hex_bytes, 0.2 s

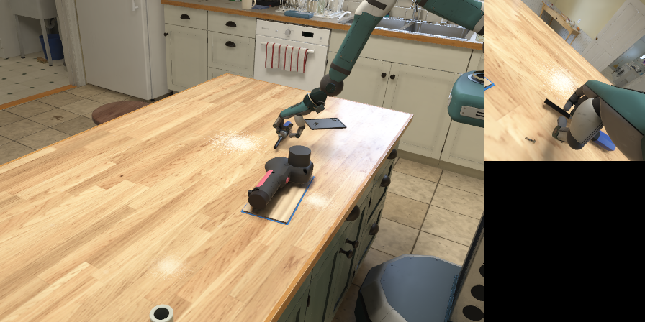R 184 609 1318, -7 100 -7, -92 -3 39, 7, tips 18 32 106, 18 63 108, 6 43 74. Base. Camera 653, 2 47 88, 100 -4 0

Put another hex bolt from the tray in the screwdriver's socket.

8037F8801800800800EDA800800800800800800800800800800800800
